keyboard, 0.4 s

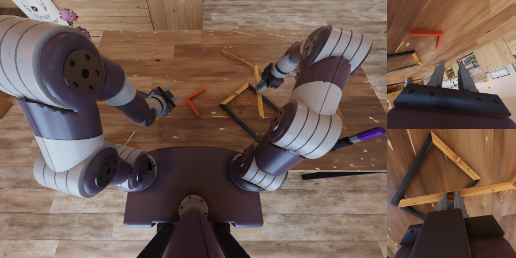R 328 617 467, -18 98 9, 2 -9 100, 17. L -93 542 374, 26 62 74, -64 -46 61, 34. Base. Head 0 68. Camera 749, 0 93 37, 100 0 0

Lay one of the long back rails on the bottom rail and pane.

R> d54 f34 w1 k1 q26 l7 x17 L> a28 f15 s11 k11 q21 l14
